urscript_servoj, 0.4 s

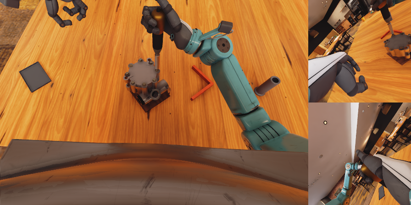R joints 29 13 -29 100 116 -46 19, 421 51 358, -50 82 29, 87 49 11, 0, tips 68 94 79, 21 40 83, 5 32 73. L joints 55 46 -28 93 76 -83 -22, 541 278 259, 1 0 -100, -66 75 0, 8, tips 18 -30 107, 18 -64 108, 7 -43 74. Torso joints 323. Base. Head 3 66. Camera 122 2 594, 40 2 -92, 4 -100 0
servoj([0.4999, 0.2199, -0.5130, 1.7398, 2.0218, -0.8076, 0.3385]) # right
rq_move(255) # right
set_thumb([0.068, 0.094, 0.079]) # right
set_index([0.021, 0.040, 0.083]) # right
set_middle([0.005, 0.032, 0.073]) # right
servoj([0.9684, 0.8053, -0.4932, 1.6223, 1.3179, -1.4532, -0.3819]) # left
rq_move(233) # left
set_thumb([0.018, -0.030, 0.107]) # left
set_index([0.018, -0.064, 0.108]) # left
set_middle([0.007, -0.043, 0.074]) # left
set_torso([0.323])
set_base([0.000, 0.000, 0.0000])
set_head([0.0439, 1.1588])

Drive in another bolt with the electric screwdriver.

servoj([0.4958, 0.2215, -0.5090, 1.7336, 2.0261, -0.8179, 0.3277]) # right
set_thumb([0.064, 0.096, 0.080]) # right
set_index([0.022, 0.040, 0.075]) # right
set_middle([0.005, 0.034, 0.065]) # right
set_thumb([0.018, -0.030, 0.106]) # left
